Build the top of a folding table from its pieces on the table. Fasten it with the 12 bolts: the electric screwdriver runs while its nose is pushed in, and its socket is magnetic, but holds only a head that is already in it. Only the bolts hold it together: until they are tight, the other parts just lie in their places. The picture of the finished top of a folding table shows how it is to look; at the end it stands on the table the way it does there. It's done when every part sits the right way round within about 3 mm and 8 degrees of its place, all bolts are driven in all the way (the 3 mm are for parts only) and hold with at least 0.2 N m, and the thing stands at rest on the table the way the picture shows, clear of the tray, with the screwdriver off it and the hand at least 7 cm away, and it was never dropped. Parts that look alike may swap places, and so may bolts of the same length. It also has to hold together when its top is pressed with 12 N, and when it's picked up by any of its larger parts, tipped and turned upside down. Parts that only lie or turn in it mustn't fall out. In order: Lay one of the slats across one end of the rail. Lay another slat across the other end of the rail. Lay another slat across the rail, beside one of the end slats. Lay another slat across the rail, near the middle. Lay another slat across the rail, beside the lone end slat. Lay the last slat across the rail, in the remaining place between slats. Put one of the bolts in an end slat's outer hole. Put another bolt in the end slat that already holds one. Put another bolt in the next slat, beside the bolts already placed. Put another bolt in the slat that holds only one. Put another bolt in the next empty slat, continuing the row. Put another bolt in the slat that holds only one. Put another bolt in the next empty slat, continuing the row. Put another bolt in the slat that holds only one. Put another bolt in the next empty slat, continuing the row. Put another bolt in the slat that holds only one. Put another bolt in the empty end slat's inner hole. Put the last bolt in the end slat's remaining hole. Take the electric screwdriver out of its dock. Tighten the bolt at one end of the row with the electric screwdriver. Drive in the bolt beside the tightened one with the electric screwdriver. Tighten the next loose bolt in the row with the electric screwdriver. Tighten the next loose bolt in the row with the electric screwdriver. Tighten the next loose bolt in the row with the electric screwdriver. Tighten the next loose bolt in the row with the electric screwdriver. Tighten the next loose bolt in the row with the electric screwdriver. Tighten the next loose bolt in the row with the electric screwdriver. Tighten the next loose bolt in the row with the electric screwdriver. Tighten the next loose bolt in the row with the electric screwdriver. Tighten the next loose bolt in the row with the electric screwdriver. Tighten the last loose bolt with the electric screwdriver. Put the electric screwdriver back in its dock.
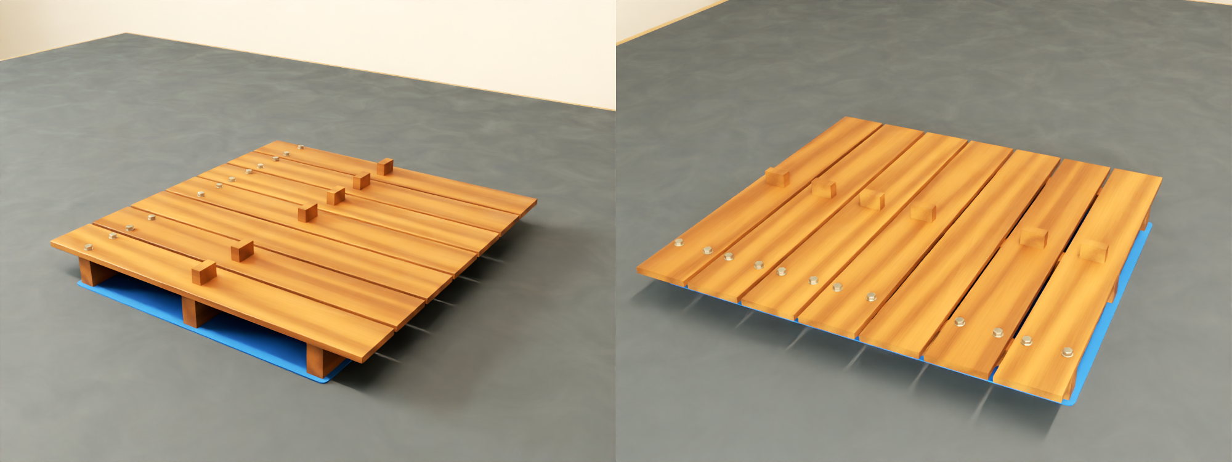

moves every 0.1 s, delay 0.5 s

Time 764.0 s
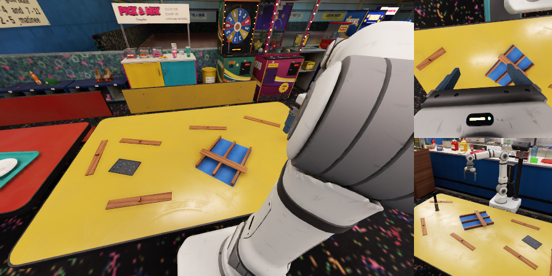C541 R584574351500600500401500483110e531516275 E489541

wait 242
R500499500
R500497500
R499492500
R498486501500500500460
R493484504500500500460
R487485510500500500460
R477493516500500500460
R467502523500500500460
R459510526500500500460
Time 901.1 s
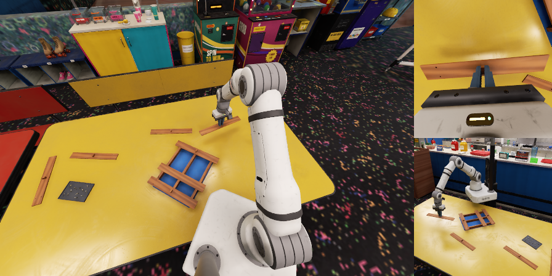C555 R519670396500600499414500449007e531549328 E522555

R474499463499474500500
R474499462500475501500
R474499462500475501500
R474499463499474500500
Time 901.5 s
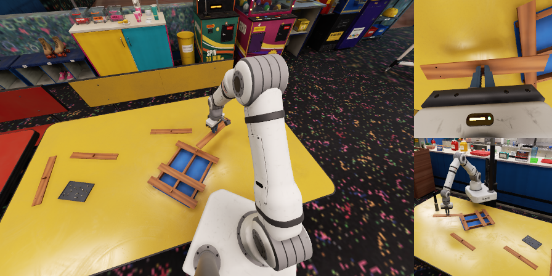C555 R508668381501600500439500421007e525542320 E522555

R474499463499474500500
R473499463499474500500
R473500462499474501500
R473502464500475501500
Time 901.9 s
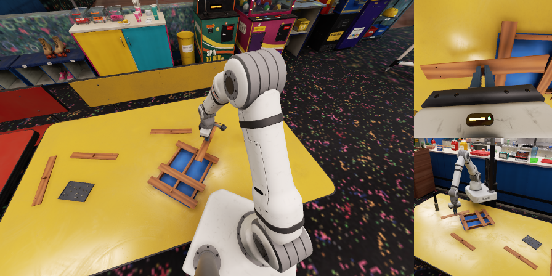C555 R498668365501600500471500404007e519537313 E522555

R474503465500476501500
R474503465499475500500
R474503464499474500500
R475504462499474500500
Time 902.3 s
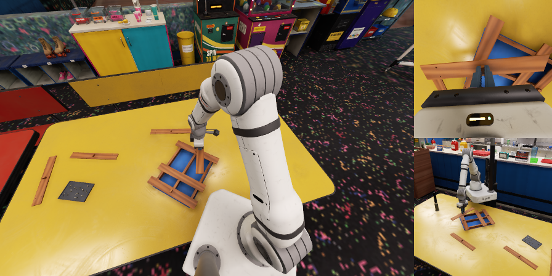C554 R487668350501600499509499400007e513534305 E522555

R475506462500475501500
R475508463500475501500
R475510464499475500500
R476512467499477500500
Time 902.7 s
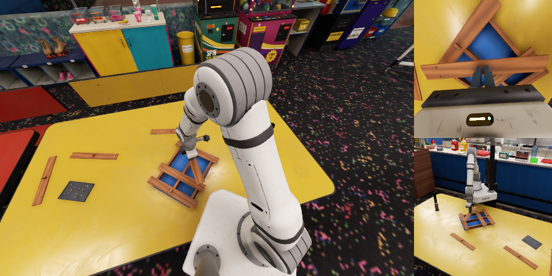C555 R476669335501600499544499410007e506533298 E522555

R479514471499480501500
R486515480499487501500
R493516489500493500500
R497514496500497500500
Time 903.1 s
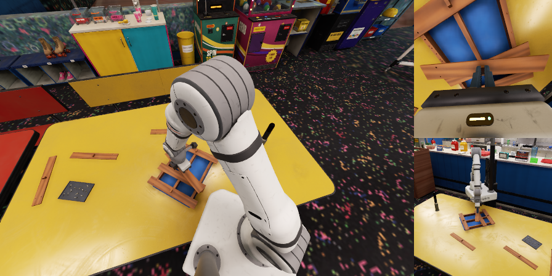C554 R465672320501600500573499432007e498534291 E522555

R499510499
R501505500
R501503500
hold
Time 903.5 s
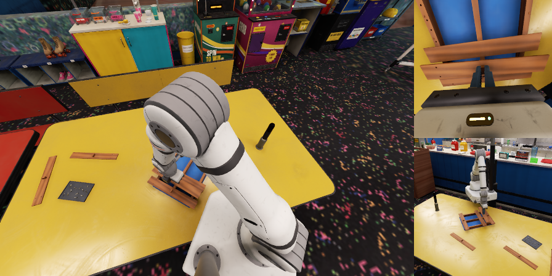C554 R458678310501600499588499452007e490538289 E522555

hold
hold
hold
hold
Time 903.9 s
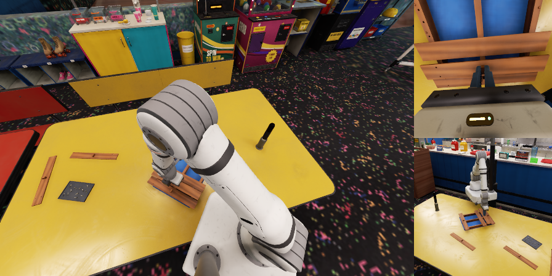C555 R458682309501600499588499453007e488540290 E522555

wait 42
R501501501
R501503502501500500500
R501505502
R500505500
R500504500
R500503500
R500503500
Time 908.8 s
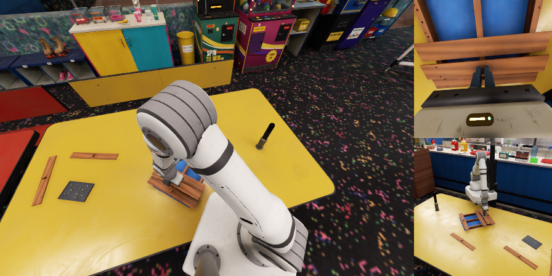C554 R458683309501600499588499453007e488541290 E522555

R500503500
R500502500
R500502501
R499503501
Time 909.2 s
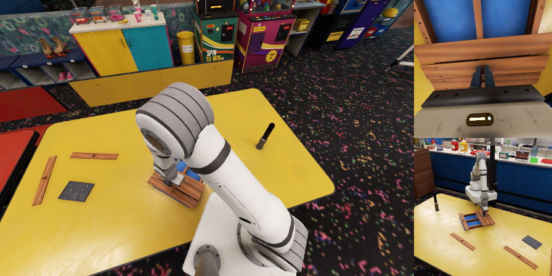C554 R458685310501600500588499453007e487542291 E522555

R499502500
hold
R499501499
hold
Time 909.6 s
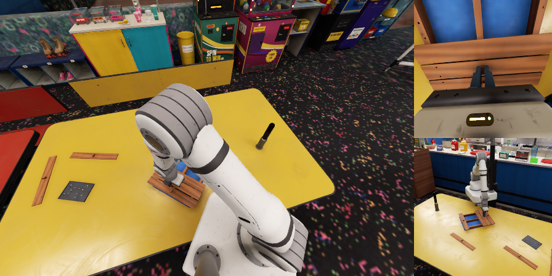C554 R458685310501600500588499453007e486542291 E522555

R500501499
R501500500
hold
R501501501
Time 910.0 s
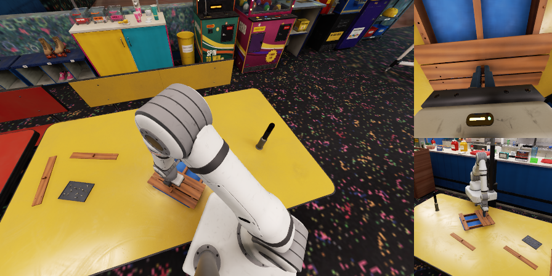C554 R458685310501600500588499453007e486542291 E522555

hold
R501502501
R500503500
R500504500
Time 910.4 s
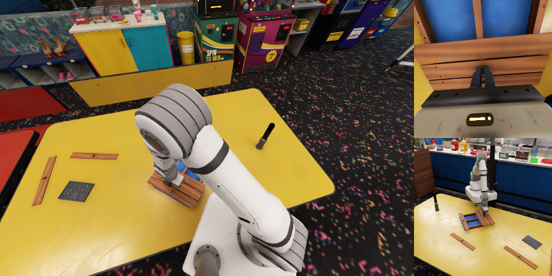C555 R458685309501600500588499453007e486542291 E522555

hold
hold
hold
hold
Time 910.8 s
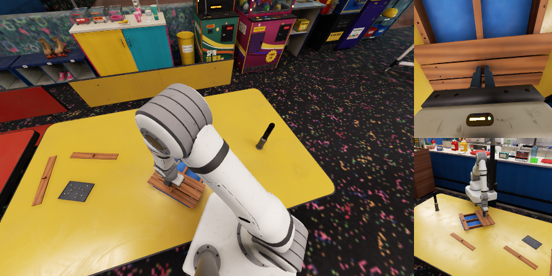C554 R458685310501600500588499453007e486542291 E522555

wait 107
R500503500500500500517
hold
hold
hold
hold
R500500501
R500498501
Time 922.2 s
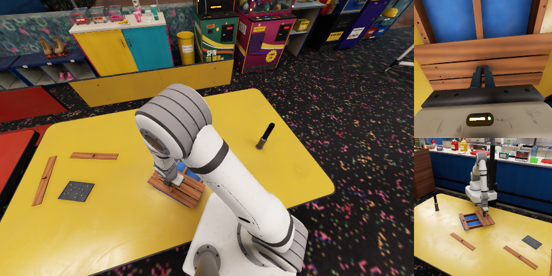C554 R458686310501600500588499453011e486543291 E522555

R500492501
R500485502
R498479507500499500500
R496476516500497500500
R493478529500495500500
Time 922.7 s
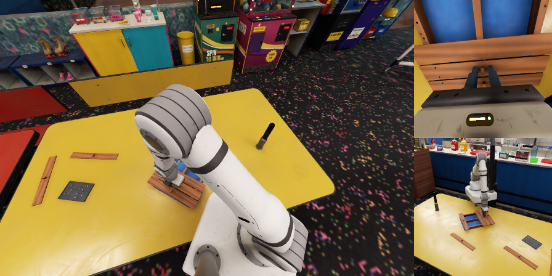C554 R458686310501600500588499453024e486543291 E522555

R491483541500494500500
R489488549500493500500
R488491552500492500500
R487492553500492500500
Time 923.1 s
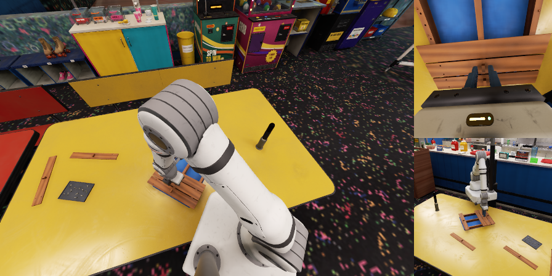C554 R458679312501600500589499454024e491538290 E522555

R486493553500492500500
R487495553501492500500
R489496553501492501500
R490498553500492501500
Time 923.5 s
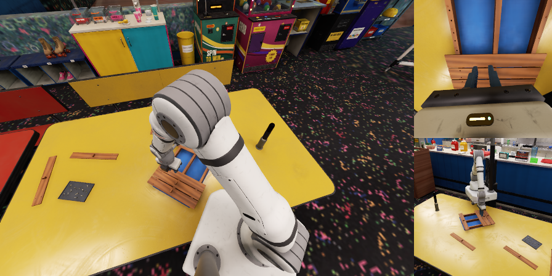C555 R454673329501600500593499463024e494540297 E522555

R489500553500492500500
R487501553501492500500
R487500554501491501500
R488501555501492501500
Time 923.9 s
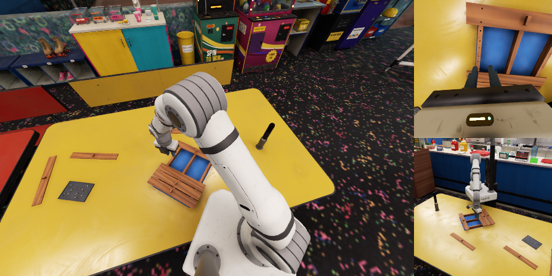C555 R448670351501600500596499474024e493547307 E522555

R488505554501492500500
R488510550500493500500
R489513544500493500500
R492515533501495501500
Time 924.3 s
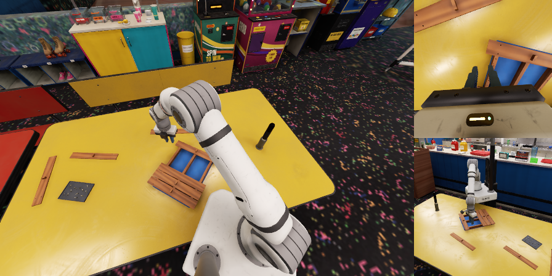C555 R443670373500600500599500485024e492560318 E522555

R495515520501497501500
R497511508
R499507503
R499503501
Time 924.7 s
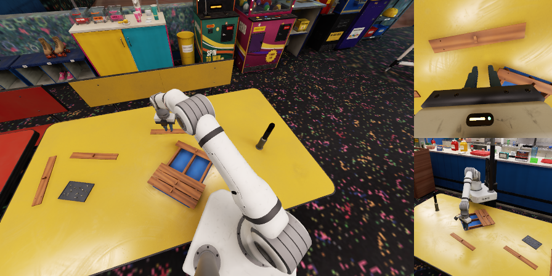C555 R438672395500600500600500497024e490581328 E522555

hold
hold
hold
hold
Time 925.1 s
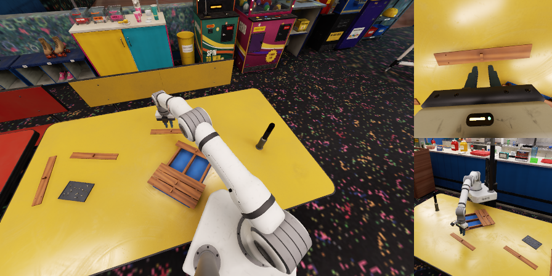C555 R437677402499600500600501501024e489591331 E522555

hold
hold
hold
hold
hold
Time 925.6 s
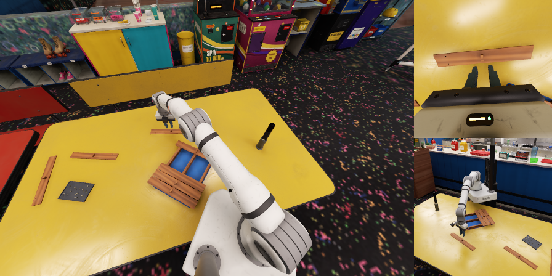C555 R436678402499600501600501501024e489591331 E522555

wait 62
R500503501
R500507502
R500516504500499500500
R499522506
R499524506
R499521505
R500516503
R500512501
R500507501
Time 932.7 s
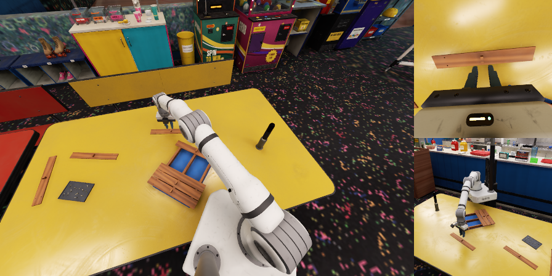C554 R436682403499600501600501502024e488598332 E522555

hold
R500500500
R500500500500500500476
hold
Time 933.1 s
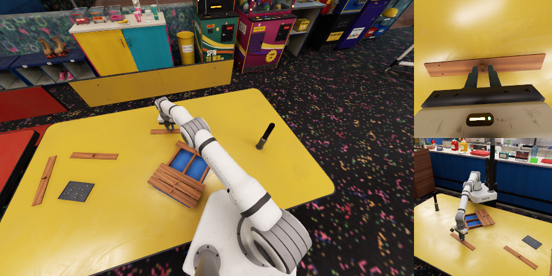C555 R436691405499600500600501502024e488606333 E522555

hold
hold
hold
hold
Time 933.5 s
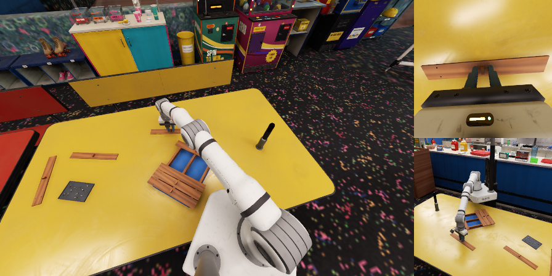C555 R436692405499600501600501502024e488607333 E522555

hold
hold
hold
hold
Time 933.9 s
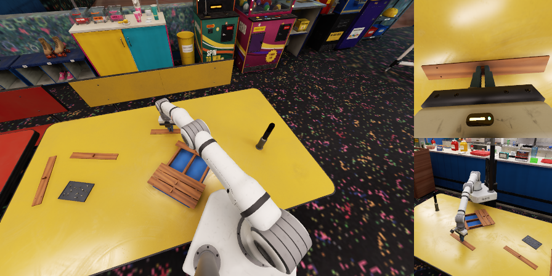C555 R436692405499600501600501502007e488608333 E522555

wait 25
R500499500
R500497500
R500491500
R500484500
R500476498
R501472496
R504472489500502500500
R509475480500504499500
R515481467500506500500
R519486457500508500500
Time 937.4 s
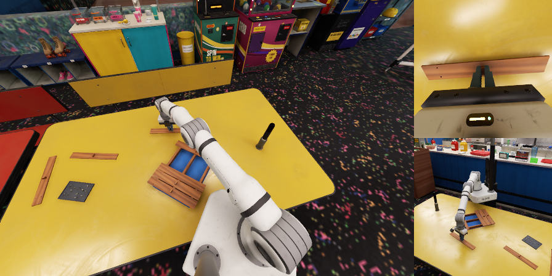C555 R436687405499600501600501502007e488602333 E522555

R521490450500509500500
R520492448499509499500
R520493448499509499500
R520494450499509500500
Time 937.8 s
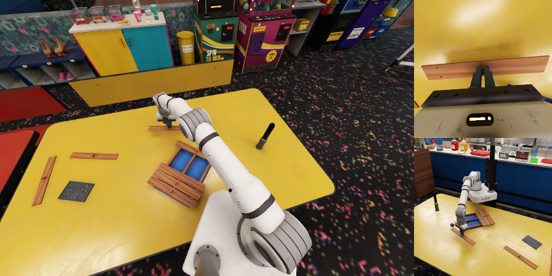C555 R438677399500600501600500498007e490581329 E522555

R521496451499510500500
R521497452499510500500
R521499451500510499500
R521501449500509499500
